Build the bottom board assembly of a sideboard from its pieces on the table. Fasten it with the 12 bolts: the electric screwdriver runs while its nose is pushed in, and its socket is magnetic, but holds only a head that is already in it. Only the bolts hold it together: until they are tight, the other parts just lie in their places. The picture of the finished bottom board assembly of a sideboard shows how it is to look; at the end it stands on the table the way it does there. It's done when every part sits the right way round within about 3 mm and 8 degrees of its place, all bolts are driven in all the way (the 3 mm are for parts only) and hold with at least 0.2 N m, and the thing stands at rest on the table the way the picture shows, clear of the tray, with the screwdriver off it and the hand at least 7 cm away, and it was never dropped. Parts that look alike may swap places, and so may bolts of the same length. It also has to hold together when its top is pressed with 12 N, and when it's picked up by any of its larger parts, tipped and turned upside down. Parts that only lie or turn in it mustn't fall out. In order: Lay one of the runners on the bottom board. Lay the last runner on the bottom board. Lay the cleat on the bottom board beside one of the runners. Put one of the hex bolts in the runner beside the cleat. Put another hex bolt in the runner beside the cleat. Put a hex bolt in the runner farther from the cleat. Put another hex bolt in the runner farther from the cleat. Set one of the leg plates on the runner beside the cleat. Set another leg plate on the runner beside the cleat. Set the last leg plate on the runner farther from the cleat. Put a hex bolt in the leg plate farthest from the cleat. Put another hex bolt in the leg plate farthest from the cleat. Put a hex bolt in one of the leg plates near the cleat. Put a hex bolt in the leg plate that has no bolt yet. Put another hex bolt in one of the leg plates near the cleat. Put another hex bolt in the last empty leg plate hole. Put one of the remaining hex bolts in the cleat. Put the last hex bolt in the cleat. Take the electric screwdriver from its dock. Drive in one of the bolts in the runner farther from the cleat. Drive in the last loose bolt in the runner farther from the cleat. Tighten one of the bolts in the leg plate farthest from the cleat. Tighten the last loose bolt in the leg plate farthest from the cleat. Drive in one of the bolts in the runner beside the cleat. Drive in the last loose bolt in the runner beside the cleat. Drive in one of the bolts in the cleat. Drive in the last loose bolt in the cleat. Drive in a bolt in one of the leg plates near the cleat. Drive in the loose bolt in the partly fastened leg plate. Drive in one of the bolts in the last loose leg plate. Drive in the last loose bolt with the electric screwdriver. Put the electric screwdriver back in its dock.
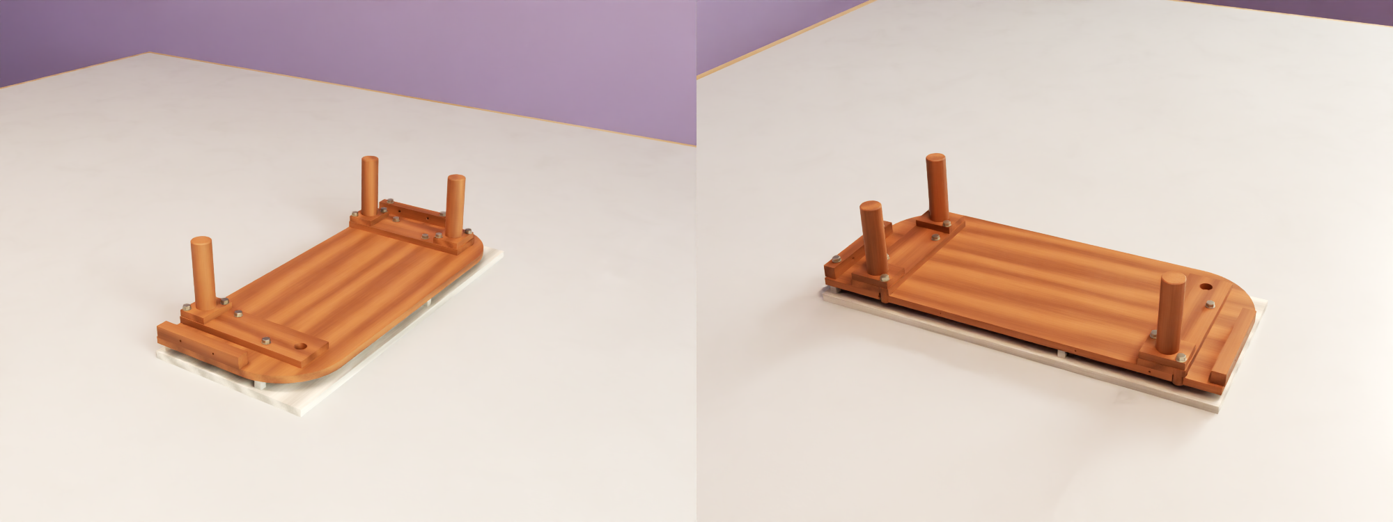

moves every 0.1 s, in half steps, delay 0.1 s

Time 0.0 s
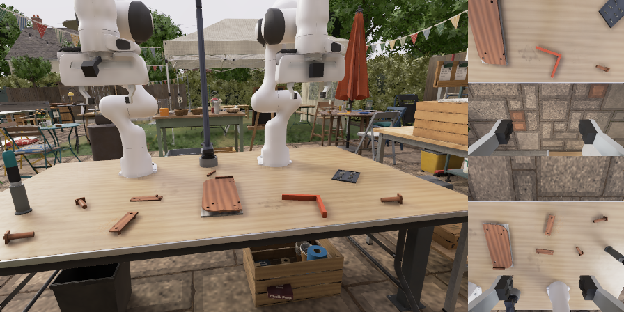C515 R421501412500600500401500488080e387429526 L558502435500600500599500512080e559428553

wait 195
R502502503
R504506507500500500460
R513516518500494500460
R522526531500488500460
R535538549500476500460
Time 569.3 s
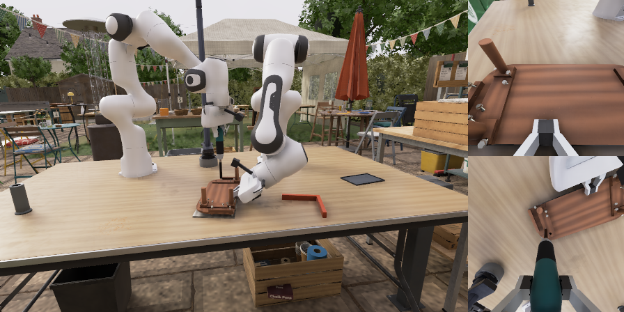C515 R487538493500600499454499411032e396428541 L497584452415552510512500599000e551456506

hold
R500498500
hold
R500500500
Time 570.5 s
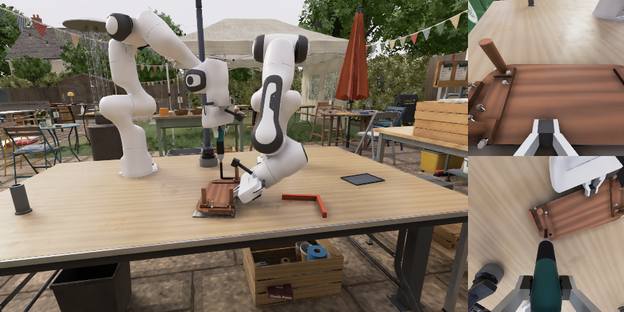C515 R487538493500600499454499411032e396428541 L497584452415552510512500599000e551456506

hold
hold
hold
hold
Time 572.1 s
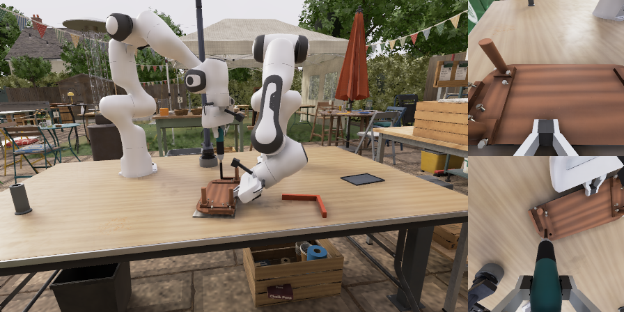C515 R487539493500600499454499411032e396428541 L497584452415552510512500599000e551456506

hold
hold
hold
hold
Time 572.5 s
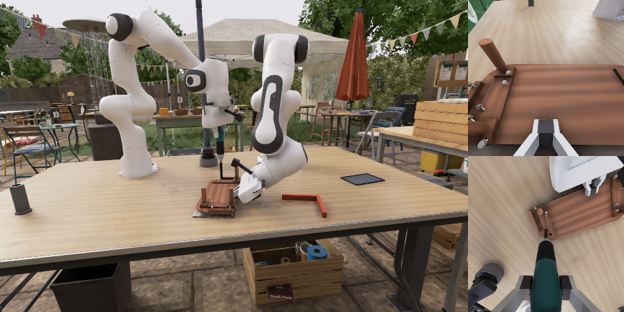C515 R487539493500600499454500411032e396428541 L497584452415552510512500599000e551456506

hold
hold
R500500500
hold
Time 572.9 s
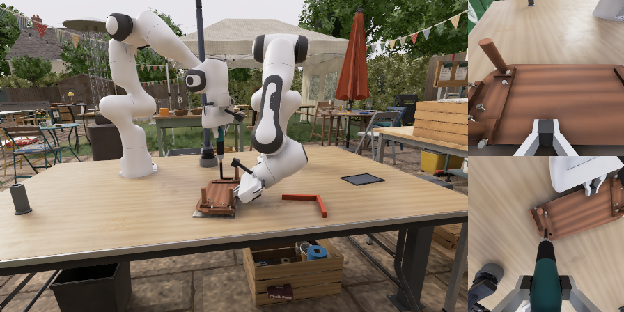C515 R487539493500600499454500411032e396428541 L497584452415552510512500599000e551456506

R500504500
R500506500
R500508500
R500510500
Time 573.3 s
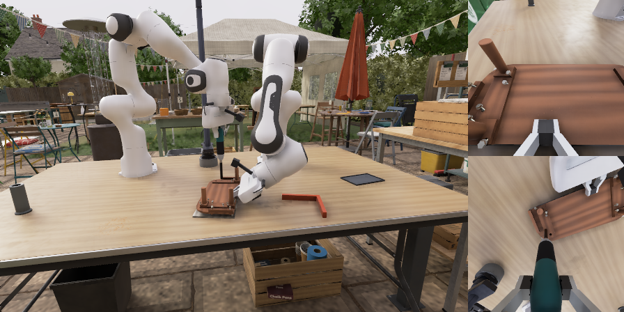C515 R487539493500600499454499411032e396428540 L497584452415552510512500599000e551456506

hold
hold
hold
hold
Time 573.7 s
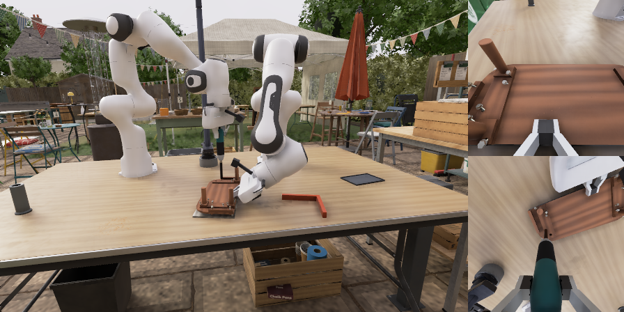C515 R488539493500600499454499411032e397428540 L497584452415552510512500599000e551456506

R498508501
hold
hold
hold
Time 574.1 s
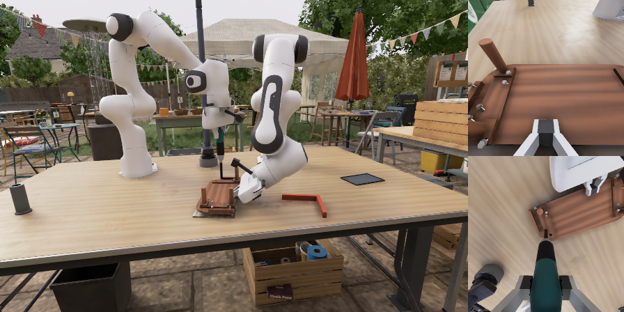C515 R487539493500600499454499411032e397428540 L497584452415552510512500599000e551456506

hold
R500508500
hold
hold
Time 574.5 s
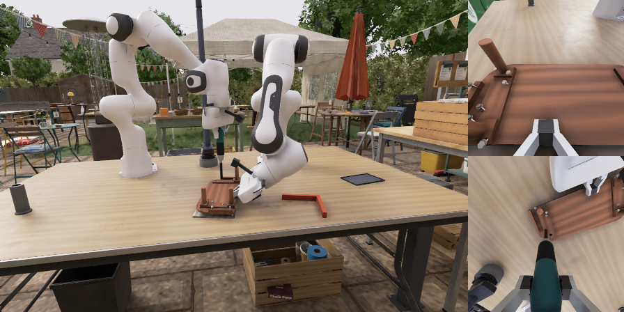C515 R488540493500600499454499411032e397428540 L497584452415552510512500599000e551456506

hold
hold
hold
R499508498
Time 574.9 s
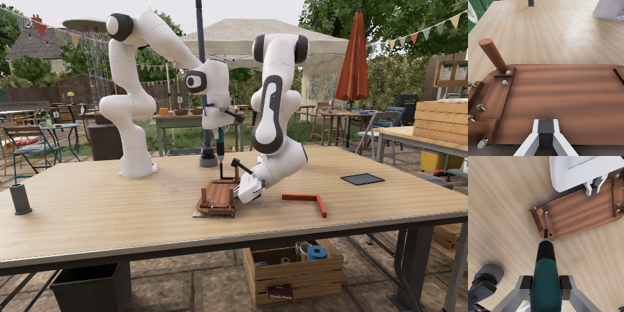C515 R488540493500600499454499411032e397428540 L497584452415552510512500599000e551456506

hold
hold
hold
hold
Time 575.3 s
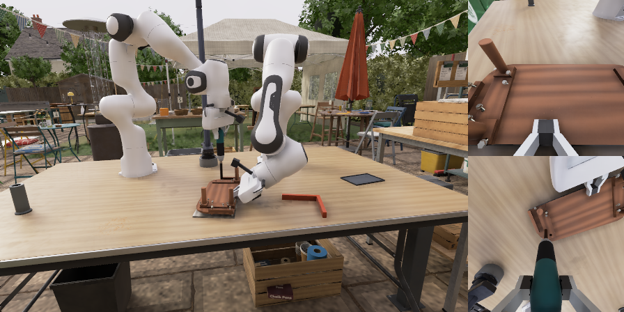C515 R488540493500600500454500411032e397428540 L497584452415552510512500599000e551456506

hold
hold
R498508501
hold
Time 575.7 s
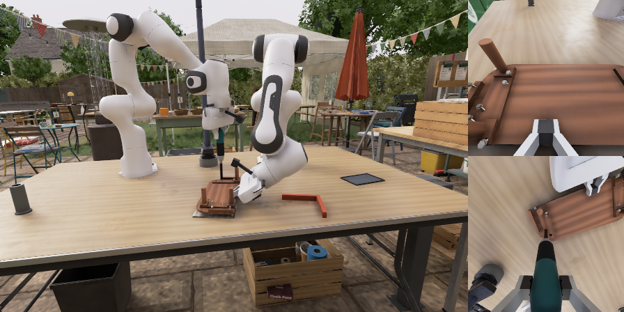C515 R488540493500600500454500411032e397428540 L497584452415552510512500599000e551456506

hold
hold
hold
hold
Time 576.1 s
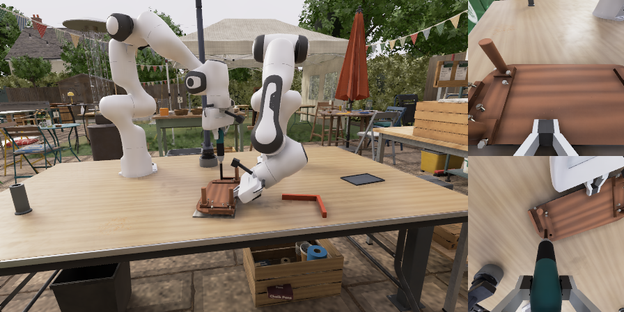C515 R487540493500600500454500411032e397428540 L497584452415552510512500599000e551456506

hold
R500508500
hold
hold
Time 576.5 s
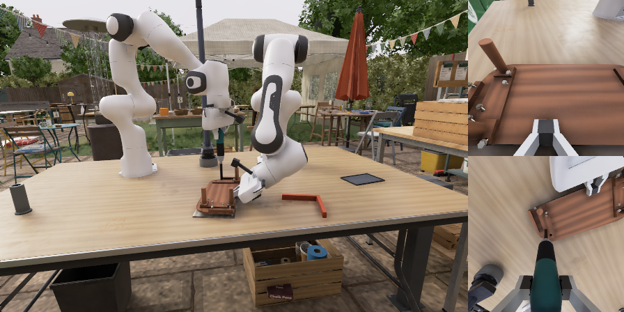C515 R487540493500600500454500411032e397428539 L497584452415552510512500599000e551456506

hold
hold
R498508501
hold
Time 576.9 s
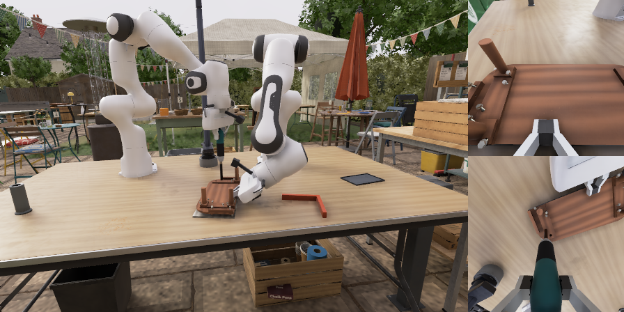C515 R488540493500600500454499411032e397428539 L497584452415552510512500599000e551456506

hold
R500506500
hold
hold
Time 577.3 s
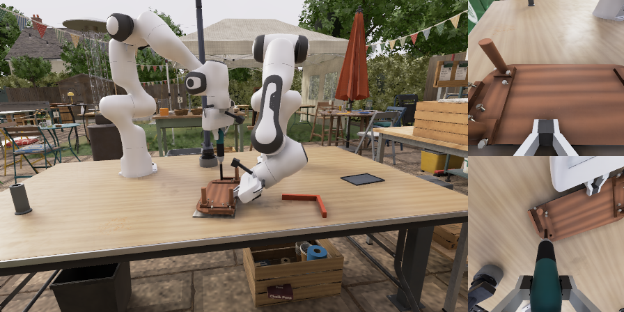C515 R487541493500600499454499411032e397428539 L497584452415552510512500599000e551456506

R500508500
hold
hold
R498508501
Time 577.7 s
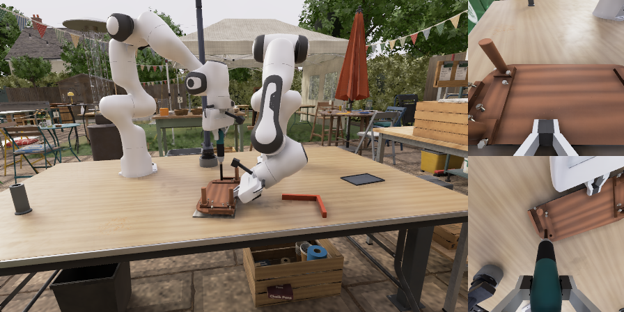C515 R488541493500600499454499411032e397429539 L497584452415552510512500599000e551456506

hold
hold
hold
hold
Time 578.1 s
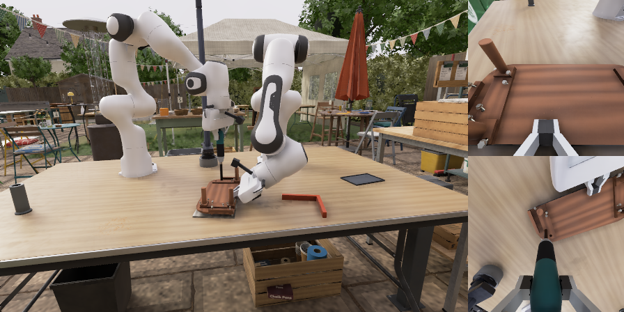C515 R487541493500600499454499411032e397429539 L497584452415552510512500599000e551456506

hold
hold
hold
hold
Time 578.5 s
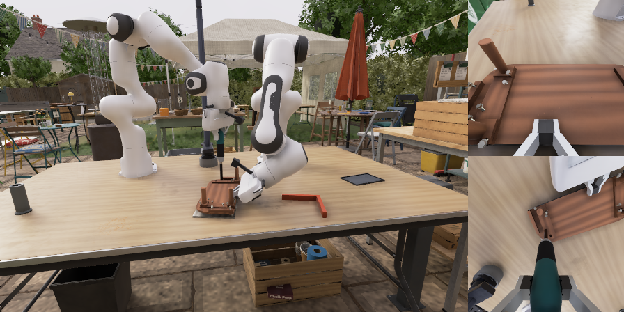C515 R487541493500600499454499411032e397429539 L497584452415552510512500599000e551456506

hold
hold
hold
hold
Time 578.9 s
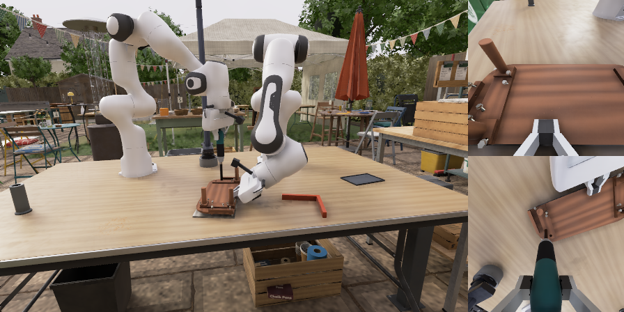C515 R487541493500600499454499411032e397429539 L497584452415552510512500599000e551456506

hold
hold
hold
hold
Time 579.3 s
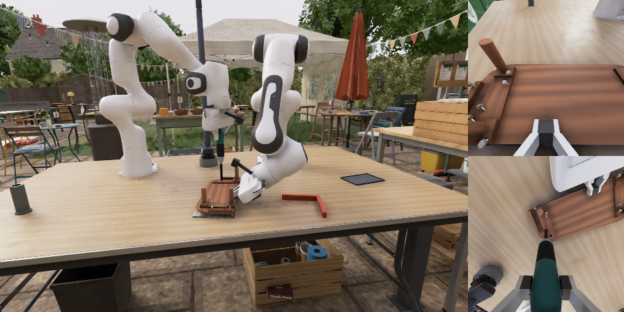C515 R487541493500600499454499411032e397429539 L497584452415552510512500599000e551456506

hold
hold
hold
hold
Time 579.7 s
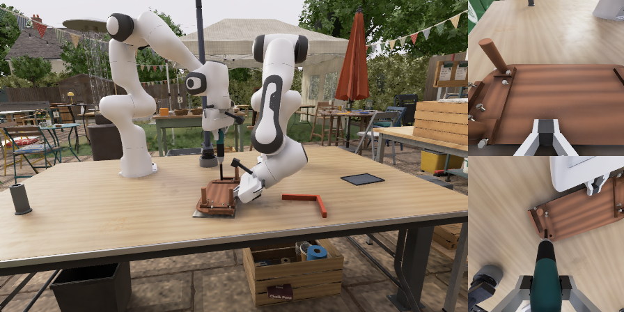C515 R487541493500600499454499411032e397429539 L497584452415552510512500599000e551456506

hold
hold
hold
hold
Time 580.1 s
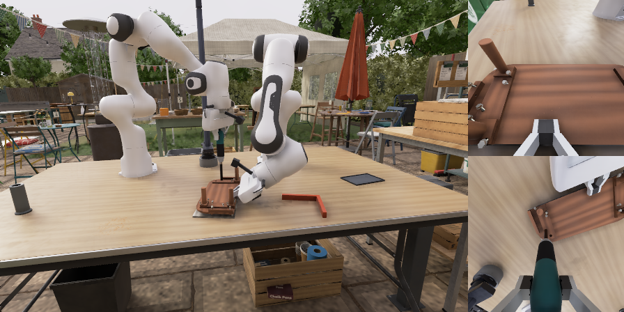C515 R487541493500600499454499411032e397429539 L497584452415552510512500599000e551456506

hold
hold
hold
hold
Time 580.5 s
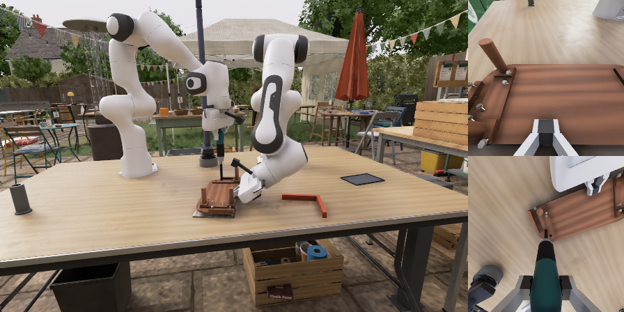C515 R487541493500600499454499411032e397429539 L497584452415552510512500599000e551456506

hold
hold
hold
hold
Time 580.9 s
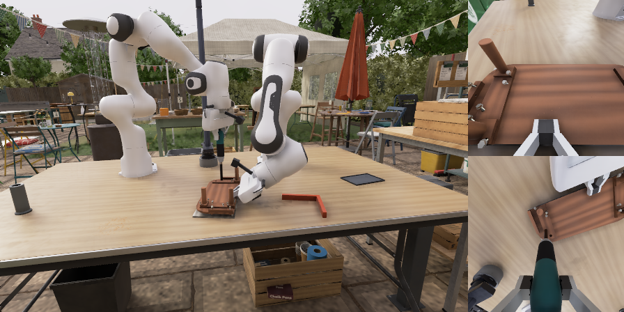C515 R487541493500600499454499411032e397429539 L497584452415552510512500599000e551456506

hold
hold
hold
hold
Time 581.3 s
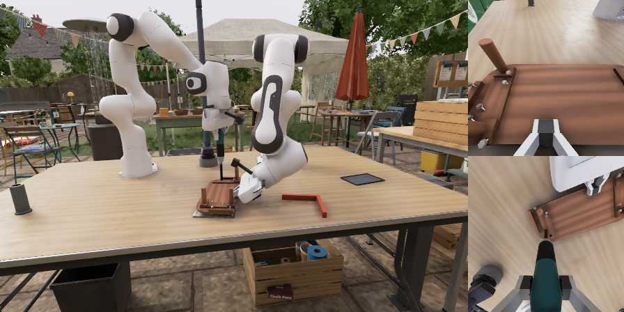C515 R487541493500600499454499411032e397429539 L497584452415552510512500599000e551456506

hold
hold
hold
hold
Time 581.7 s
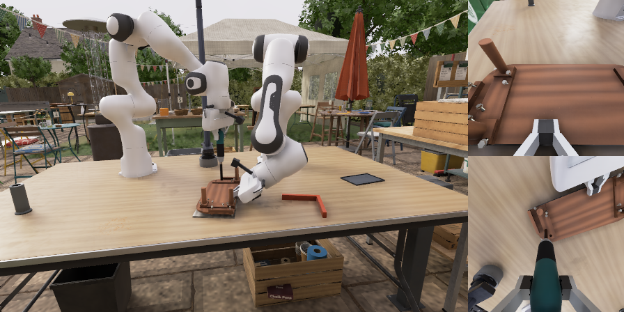C515 R487541493500600499454499411032e397429539 L497584452415552510512500599000e551456506

hold
hold
hold
hold
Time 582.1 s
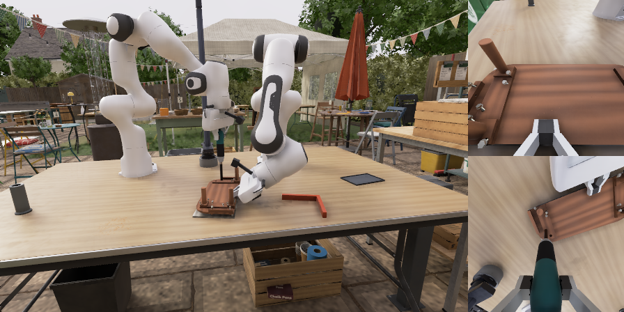C515 R487541493500600499454499411032e397429539 L497584452415552510512500599000e551456506

hold
hold
hold
hold
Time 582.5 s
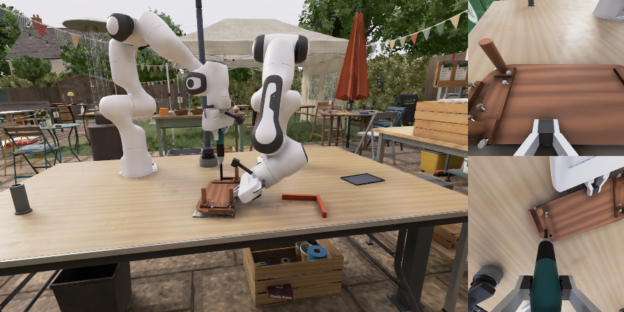C515 R487541493500600499454499411032e397429539 L497584452415552510512500599000e551456506

hold
hold
hold
hold
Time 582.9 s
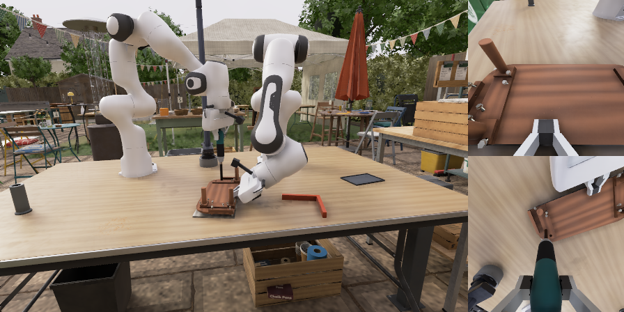C515 R487541493500600499454499411032e397429539 L497584452415552510512500599000e551456506

hold
hold
hold
R500506500
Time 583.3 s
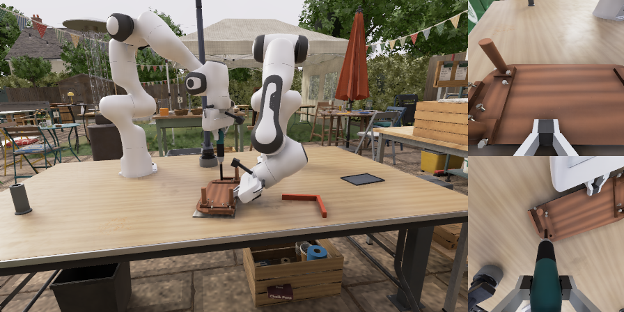C515 R487541493500600499454499411032e397429539 L497584452415552510512500599000e551456506

R499504498
R499498498
R497490499
R498478501
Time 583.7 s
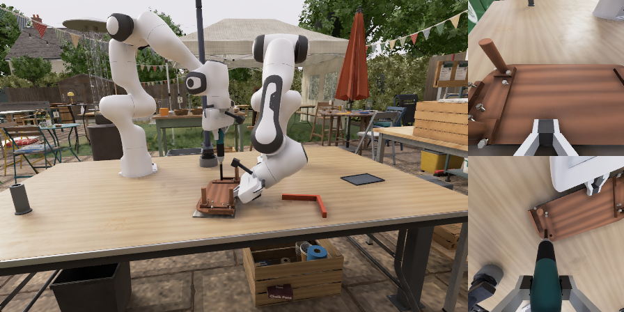C515 R487540493500600500454500411032e397428539 L497584452415552510512500599000e551456506

R500462500
R502442499
R503428501
R510428497
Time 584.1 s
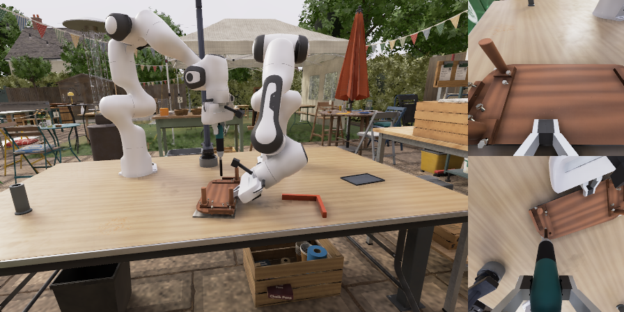C515 R487534493500600499454499411032e394428543 L497584452415552510512500599000e551456506

R519440489
R530464481
R544488473
R543504474
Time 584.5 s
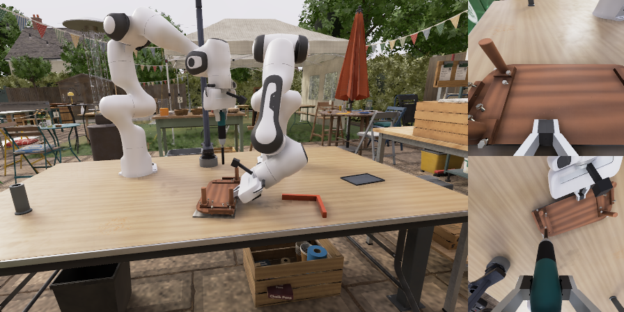C515 R491522491500600499454499411032e392427544 L497584452415552510512500599000e551456506

R530506481
R516502491
hold
R500500500
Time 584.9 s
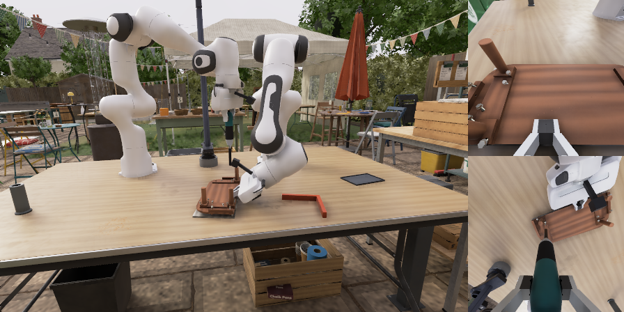C515 R497523487500600499454499411032e398429538 L497584452415552510512500599000e550456506

hold
hold
R500498500
hold
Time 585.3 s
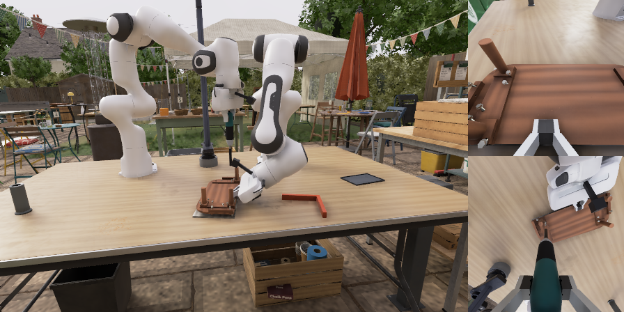C515 R498523487500600499454499411032e398429538 L497584452415552510512500599000e551456506

hold
hold
hold
hold
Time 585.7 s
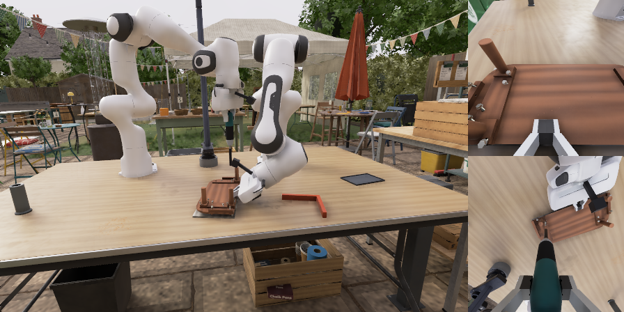C515 R498523487500600499454499411032e398429538 L497584452415552510512500599000e551456506

hold
hold
hold
hold
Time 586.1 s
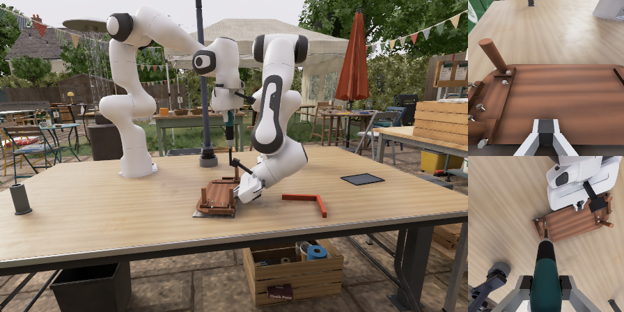C515 R498523487500600499454499411032e398429538 L497584452415552510512500599000e551456506

hold
hold
hold
hold
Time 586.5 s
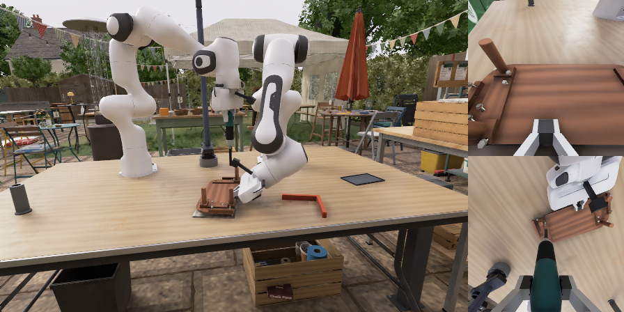C515 R498523487500600499454499411032e398429538 L497584452415552510512500599000e551456506

R499504498
R499514498
R499532498
R498546501
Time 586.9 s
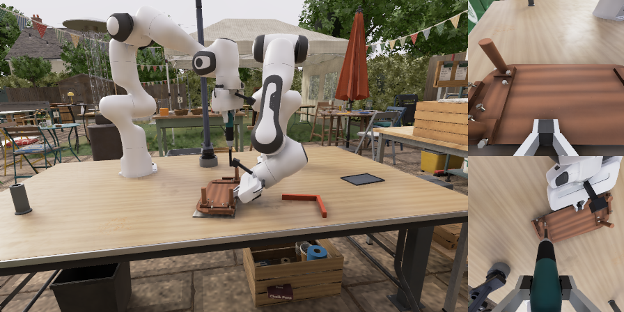C515 R497524487500600499454499411032e398429538 L497584452415552510512500599000e551456506

R498550501
R500544500
R503530501
R504520503502500499500
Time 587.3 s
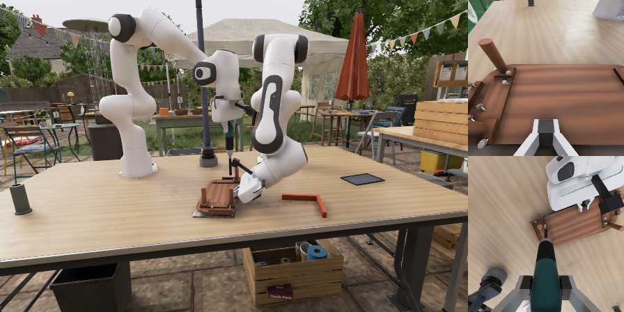C515 R497534487500600499454499411032e401430535 L497584452415552510512500599000e551456506

R503510501
R500508500
hold
R500502500
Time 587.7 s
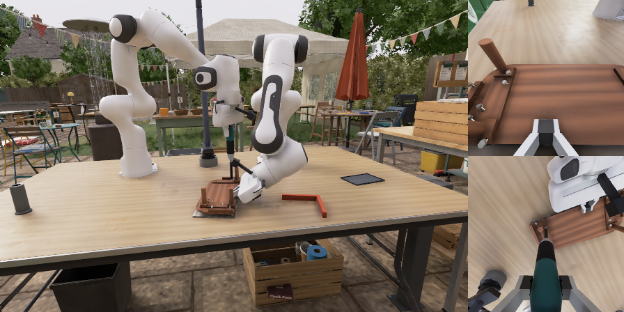C515 R498537487501600500454500411032e403431533 L497584452415552510512500599000e551456506

R499500498
hold
R499500498
R501500497
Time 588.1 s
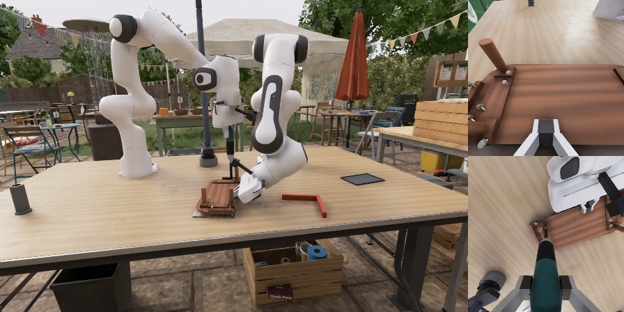C515 R498538487500600500454500411032e403431533 L497584452415552510512500599000e551456506

hold
R502500499
R501500502
R500500504
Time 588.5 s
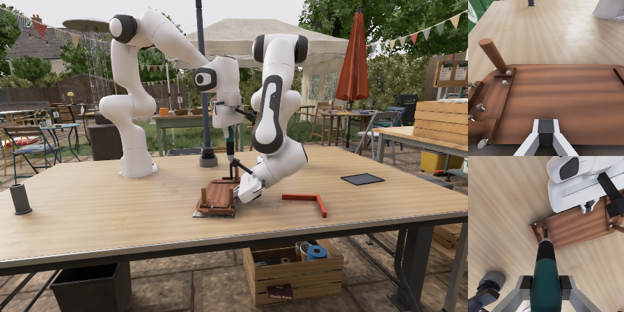C515 R498538487501600500454500411032e403431533 L497584452415552510512500599000e551456506

R499500503
hold
hold
R499500498
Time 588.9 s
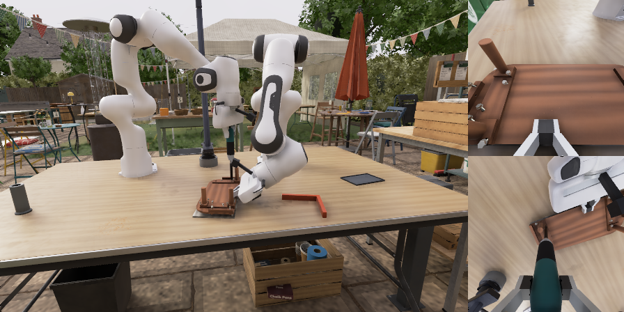C515 R498538487501600500454500411032e403431533 L497584452415552510512500599000e551456506

hold
R496500497
hold
hold
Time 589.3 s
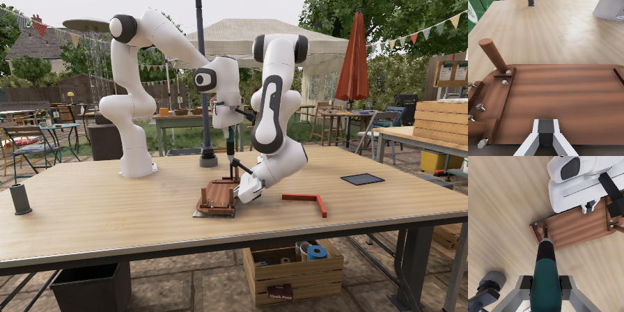C515 R498538487501600500454501411032e403431533 L497584452415552510512500599000e551456506

R500502500
hold
hold
hold
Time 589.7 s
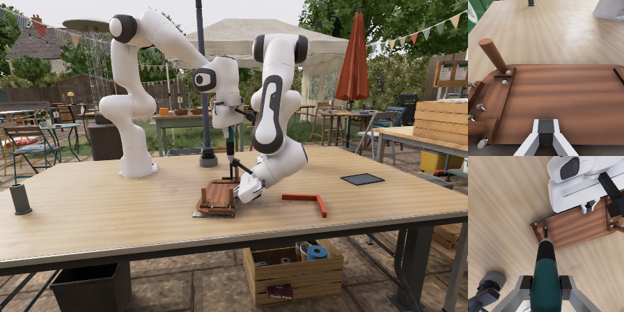C515 R498538487501600500454501411032e403431533 L497584452415552510512500599000e551456506

hold
hold
hold
hold
